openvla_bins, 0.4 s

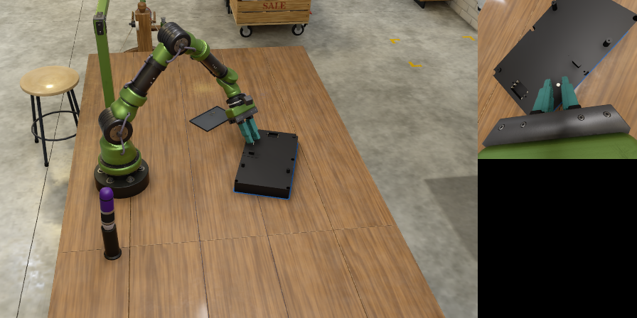R 46 -72 1865, 39 90 19, -74 43 -51, 20. Camera 1902, 3 -79 -61

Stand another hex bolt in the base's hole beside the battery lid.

127 129 130 178 80 163 55
